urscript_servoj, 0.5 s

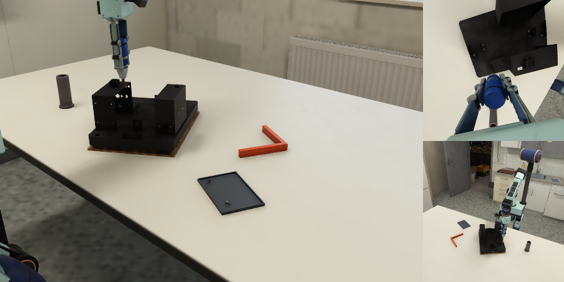R joints -32 35 -28 92 18 58 56, 546 111 181, 0 0 -100, -84 -54 0, 36. Torso joints 327. Base. Camera -203 -953 514, 66 62 -42, 69 -73 0
servoj([-0.5572, 0.6059, -0.4812, 1.6093, 0.3163, 1.0089, 0.9748])
rq_move(189)
set_torso([0.327])
set_base([0.000, 0.000, 0.0000])

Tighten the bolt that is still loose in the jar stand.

servoj([-0.5595, 0.5949, -0.4844, 1.6060, 0.3115, 1.0209, 0.9791])
rq_move(253)
